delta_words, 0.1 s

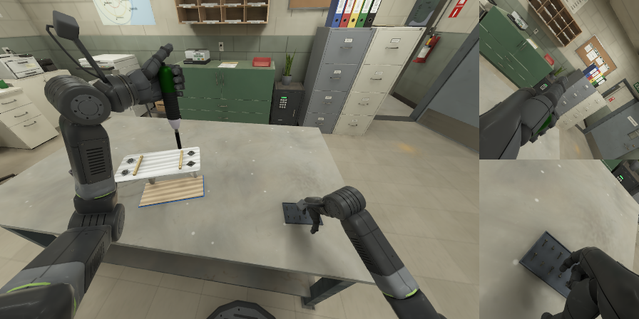R 256 573 306, 0 98 -20, -1 20 98, 48, tips 15 4 123, 15 90 124, 7 44 74, -10 40 66, -21 39 59. L -119 97 431, 96 4 27, 27 -2 -96, 0, tips 65 -95 79, 22 -46 82, 5 -44 81, -11 -42 80, -30 -51 80. Base. Head 7 38. Camera 1377, 0 65 76, 100 1 0

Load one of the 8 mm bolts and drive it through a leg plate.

R down 7t500500501i500499499m500500500r500500500l500500500 L up 1 tipaway 0 open 1t499500501i500500495m500499496r500500497l500500498 B500500500
